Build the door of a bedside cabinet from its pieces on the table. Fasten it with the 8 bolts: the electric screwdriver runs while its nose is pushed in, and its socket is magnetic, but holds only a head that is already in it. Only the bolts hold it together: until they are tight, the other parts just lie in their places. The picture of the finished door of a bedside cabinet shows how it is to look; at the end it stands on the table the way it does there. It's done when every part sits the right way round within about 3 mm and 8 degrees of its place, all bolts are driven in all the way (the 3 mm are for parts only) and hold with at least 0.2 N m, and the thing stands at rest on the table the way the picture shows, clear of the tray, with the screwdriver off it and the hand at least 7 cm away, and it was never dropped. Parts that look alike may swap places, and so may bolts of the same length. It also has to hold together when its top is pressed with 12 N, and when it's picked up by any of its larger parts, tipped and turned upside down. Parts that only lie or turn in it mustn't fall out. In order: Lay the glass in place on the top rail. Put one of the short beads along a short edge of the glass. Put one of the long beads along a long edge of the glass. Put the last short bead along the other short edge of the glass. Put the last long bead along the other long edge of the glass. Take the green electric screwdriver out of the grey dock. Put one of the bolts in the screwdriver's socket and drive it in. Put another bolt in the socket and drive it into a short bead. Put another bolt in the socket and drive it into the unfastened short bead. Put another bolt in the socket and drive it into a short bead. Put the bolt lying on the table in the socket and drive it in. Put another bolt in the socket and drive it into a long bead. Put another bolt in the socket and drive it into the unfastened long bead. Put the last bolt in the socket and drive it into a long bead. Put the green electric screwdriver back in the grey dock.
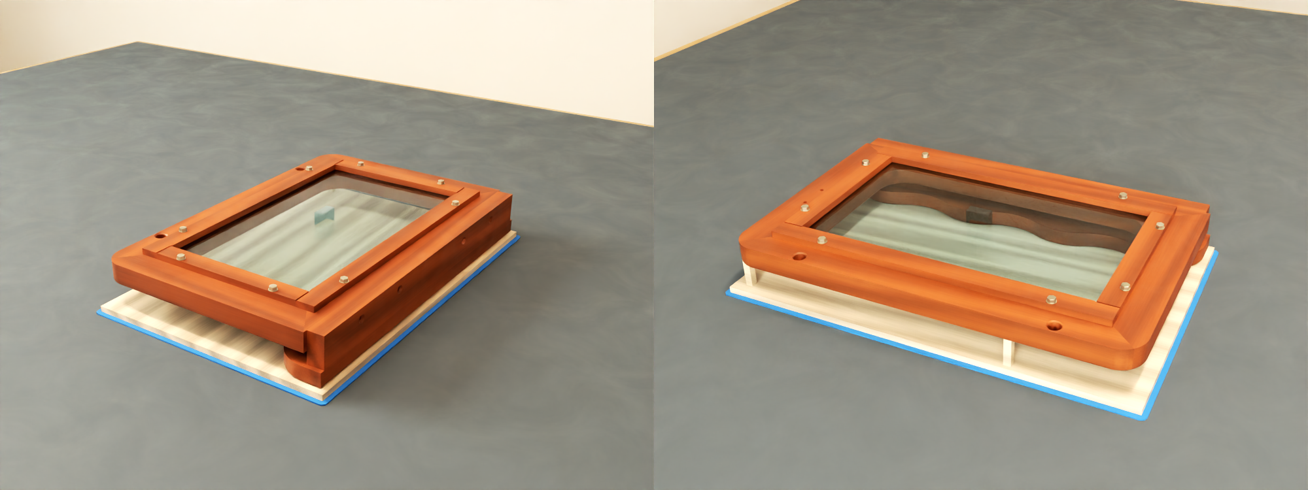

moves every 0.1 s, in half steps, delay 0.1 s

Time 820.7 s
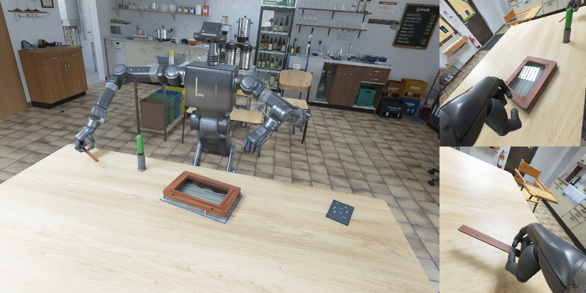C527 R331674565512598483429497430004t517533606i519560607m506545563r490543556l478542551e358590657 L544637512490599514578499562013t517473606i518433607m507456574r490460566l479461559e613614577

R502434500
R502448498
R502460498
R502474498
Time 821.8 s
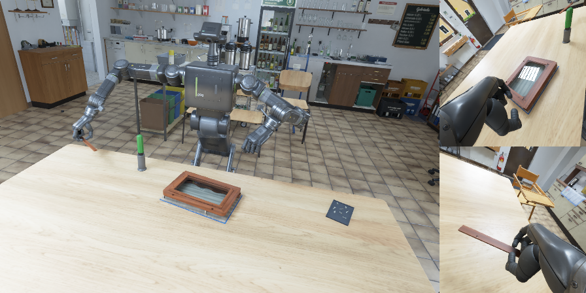C527 R331664565512598483429497430004t517533606i519560607m506545563r490543556l478542551e359586660 L544637512490599514578499562013t517473606i518433607m507456574r490460566l479461559e613614577

hold
Rt501508497
hold
hold
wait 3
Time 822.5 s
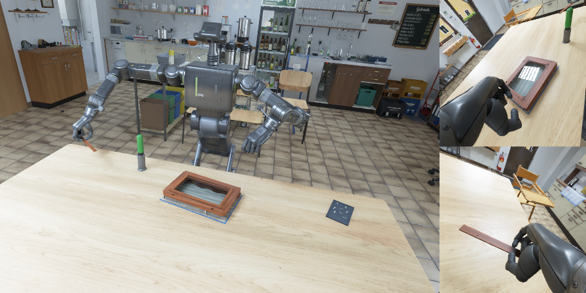C527 R331664565512598483429497430004t518534606i519560608m506545563r490543556l478542551e359586660 L544637512490599514578499562013t517473606i518433607m507456574r490460566l479461559e613614577

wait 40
Rt502507496
hold
hold
hold
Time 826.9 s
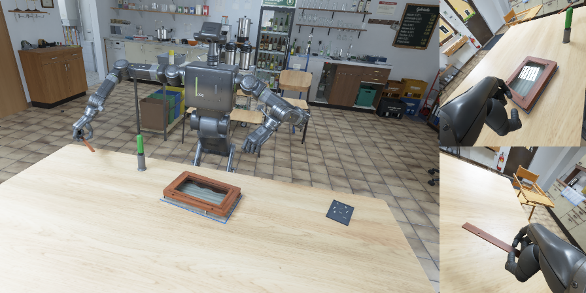C527 R331664565512598483429497430004t519534606i519560607m506545563r490543556l478542551e359586660 L544637512490599514578499562013t517473606i518433607m507456574r490460566l479461559e613614577

Rt500508496
hold
hold
hold
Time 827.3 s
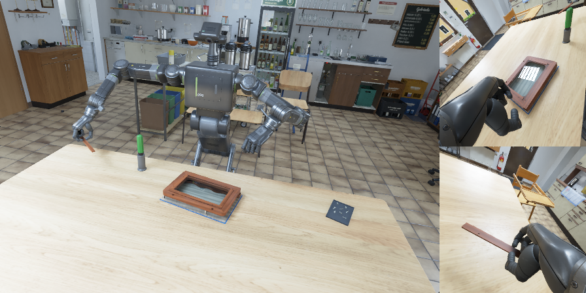C527 R331664565512598483429497430004t518534606i519560607m506545563r490543556l478542551e359586660 L544637512490599514578499562013t517473606i518433607m507456574r490460566l479461559e613614577

B502505500
B505514500
B509525500
B513536500
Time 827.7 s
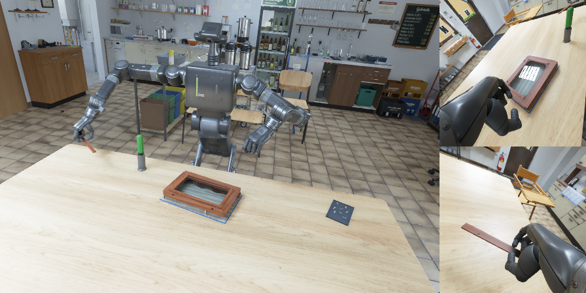C527 R335665562512598483429497430004t518534606i519560607m506545563r490543556l478542551e364586657 L547637510491599513578499562013t517473606i518433607m507456574r490460566l479461559e617614574

B516546500
B519553500
B521559500
B523563500
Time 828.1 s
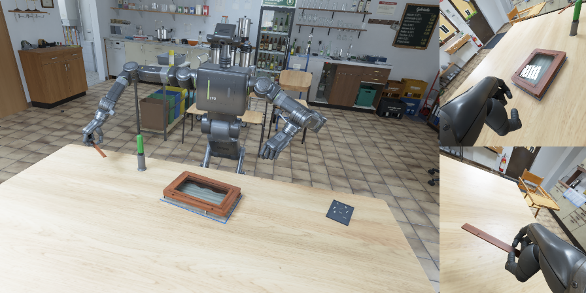C527 R355664549512598483429497430004t518534606i519560607m506545563r490543556l478542551e383586645 L568637497490599514578499562013t517473606i518433607m507456574r490460566l479461559e636614562

B523565500
B523564500
B522561500
B520557500
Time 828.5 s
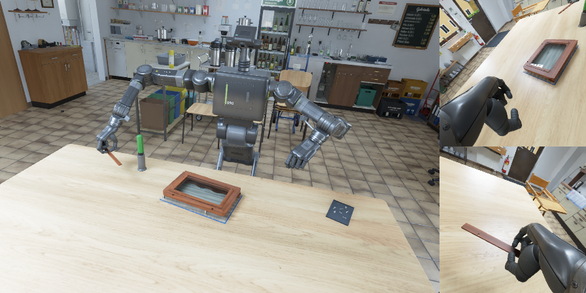C527 R379664533512598484429497430004t518534606i519560607m506545563r490543556l478542551e406586629 L592638481490599514578499562013t517473606i518433607m507456574r490460566l479461559e660614546

B518550500
B515543500
B512533500
B508523500
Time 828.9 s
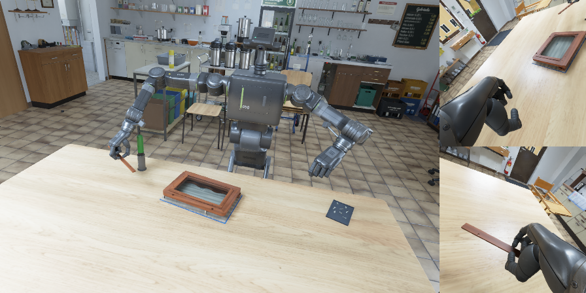C527 R396664522512598484429497430004t518534606i519560607m506545563r490543556l478542551e423586619 L608638470490598514578499562013t517473606i518433607m507456574r490460566l479461559e676614535

B504511500
R496502504500500498500
hold
hold
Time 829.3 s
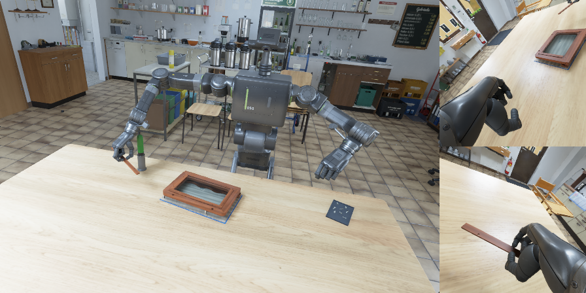C527 R397665522513598484429498430004t518534606i519560607m506545563r490543556l478542551e425586617 L610637469490599514578499562013t517473606i518433607m507456574r490460566l479461559e679615534

hold
hold
hold
hold
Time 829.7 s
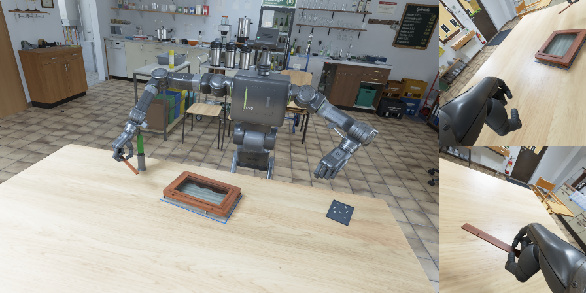C527 R398664521512598484429497430004t518534606i519560607m506545563r490543556l478542551e425586617 L610638469490599514578499562013t517473606i518433607m507456574r490460566l479461559e679614534

L500498500
hold
hold
hold
hold
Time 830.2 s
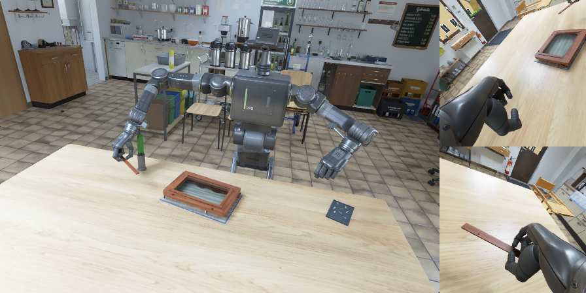C527 R398664521512598484429497430004t518534606i519560607m506545563r490543556l478542551e425586617 L610637469490599514578499562013t517473606i518433607m507456574r490460566l479461559e679614534

hold
hold
hold
Rt500507496
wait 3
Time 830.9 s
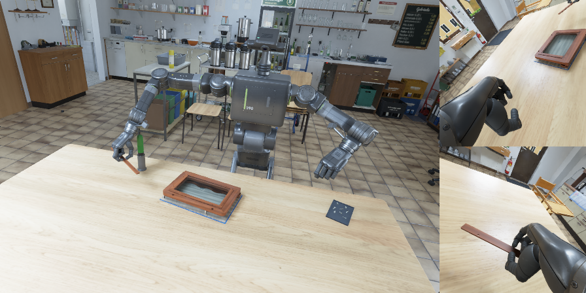C527 R398664521513598484429497430004t518534606i519560607m506545563r490543556l478542551e425586617 L610637469490599514578499562013t517473606i518433607m507456574r490460566l479461559e679614534

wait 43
Rt500507496
hold
hold
hold
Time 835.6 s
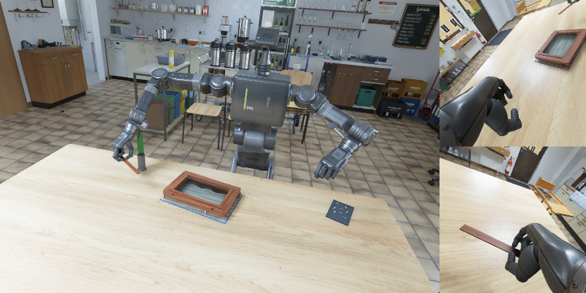C527 R398664521513598484429497430004t518534606i519560607m506545563r490543556l478542551e425586617 L610637469490599514578499562013t517473606i518433607m507456574r490460566l479461559e679614534

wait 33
Ri501493496
hold
hold
hold
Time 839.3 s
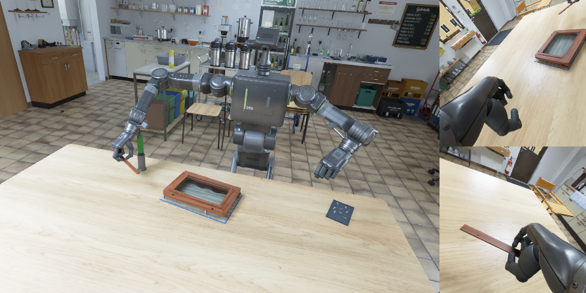C527 R398664521513598484429497430004t518534606i518560607m506545563r490543556l478542551e425586617 L610637469490599514578499562013t517473606i518433607m507456574r490460566l479461559e679614534

R510498499
R524500498500498500500
R546500497500494500500
R570502497498492498500
R592502496498490498500
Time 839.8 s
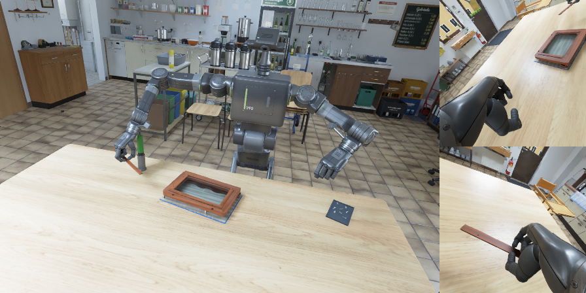C527 R403665521513598484431497428004t518534606i518560607m506545563r490543556l478542551e425586618 L610637469490599514578499562013t517473606i518433607m507456574r490460566l479461559e679614534

R609504495498490498500
R617506494500488498500
R619508492500488498500
R621510490500488496500
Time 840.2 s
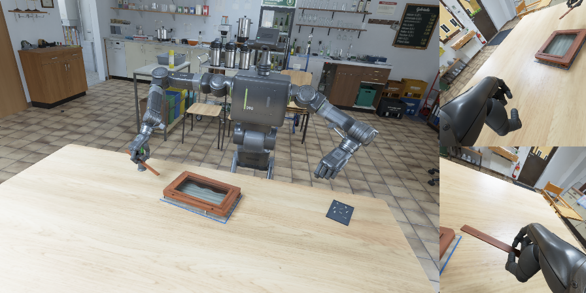C527 R424666520515597484436497423004t518534606i518560607m506545563r490543556l478542551e425586617 L610637469490599514578499562013t517473606i518433607m507456574r490460566l479461559e679614534

R623508488498488496500
R623506488498486496500
R621506488498486498500
R621508490500488498500
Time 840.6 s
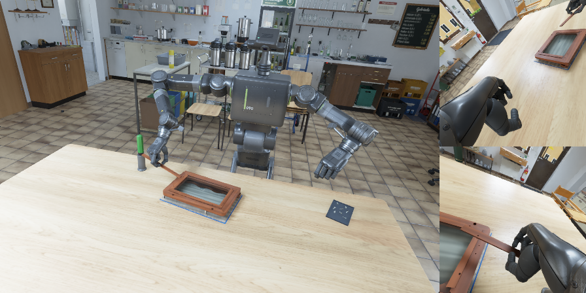C527 R447667518518597484442498418004t518534606i518560607m506545563r490543556l478542551e425591612 L610637469490599514578499562013t517473606i518433607m507456574r490460566l479461559e679614534

R621510492500488498500
R621510494498488496500e504550446
R617508496498486496500
R617508496498486496500
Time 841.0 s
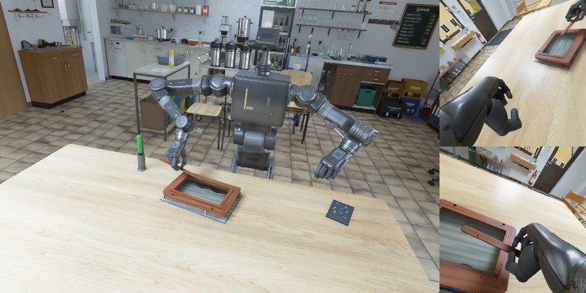C527 R470669516521597485449498414004t518534606i518560607m506545563r490543556l478542551e425601602 L610637469490599514578499562013t517473606i518433607m507456574r490460566l479461559e679614534

R617510496500488498500
R609514495500488498500
R597516495500490498500e529562434
R574522497500492498500
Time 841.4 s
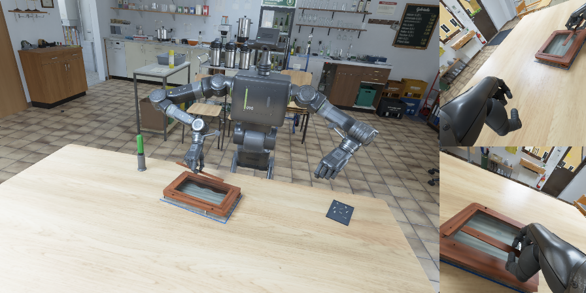C527 R492671515524596486456498410004t518534606i518560607m506545563r490543556l478542551e429614590 L610638469490599514578499562013t517473606i518433607m507456574r490460566l479461559e679614534

R548528499
R522530500
R508524501
R502514500
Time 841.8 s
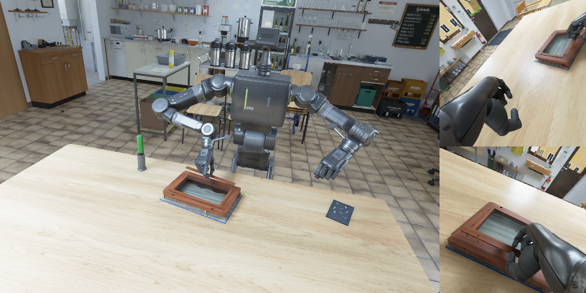C527 R501677515525596487458499409004t518534606i518560607m506545563r490543556l478542551e433620585 L610638469490599514578499562013t517473606i518433607m507456574r490460566l479461559e679614534

R500508502
R498504502
R498502500
hold
